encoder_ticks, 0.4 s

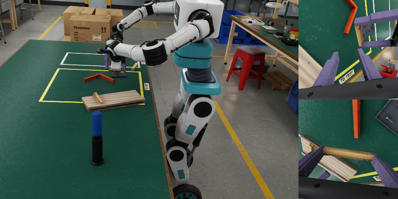R joints 77 44 -100 94 -73 47 86, 465 -78 88, -1 57 -82, -74 -55 -38, 119. L joints 70 47 -90 102 -73 44 40, 439 36 131, 0 -71 -71, 0 -71 71, 48. Torso joints 389. Base. Camera 314 1519 724, -4 -89 -46, -100 0 7
2925,2545,912,3121,1217,2586,3030,119,2844,2582,1028,3212,1216,2553,2501,48,389,0,0,2048

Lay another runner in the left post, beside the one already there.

2913,2530,908,3134,1242,2538,3212,109,2845,2582,1029,3212,1216,2553,2502,48,388,0,0,2048
